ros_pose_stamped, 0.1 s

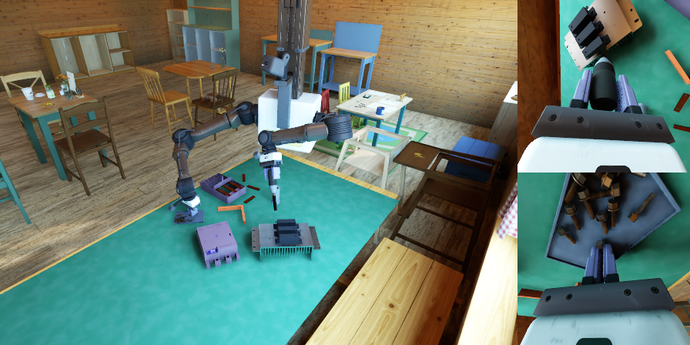R 493 -346 17, -11 3 -99, -29 -96 0, 4. L 423 52 282, 50 30 -82, -29 -83 -48, 37. Base. Camera 1535 409 1024, -80 -30 -53, -36 93 0
right_pose: {position: {x: 0.4934, y: -0.3462, z: 0.0172}, orientation: {x: -0.988, y: 0.145, z: 0.059, w: 0.009}}
right_gripper: {position: 0.0045}
left_pose: {position: {x: 0.4230, y: 0.0518, z: 0.2817}, orientation: {x: -0.930, y: 0.207, z: -0.220, w: 0.208}}
left_gripper: {position: 0.0367}
base: {forward: 0.0000, left: 0.0000, turn_left: 0.000}

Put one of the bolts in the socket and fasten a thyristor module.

right_pose: {position: {x: 0.4935, y: -0.3452, z: 0.0152}, orientation: {x: -0.988, y: 0.145, z: 0.059, w: 0.009}}
right_gripper: {position: 0.0000}
left_pose: {position: {x: 0.4229, y: 0.0523, z: 0.2829}, orientation: {x: -0.930, y: 0.207, z: -0.222, w: 0.209}}
left_gripper: {position: 0.0005}
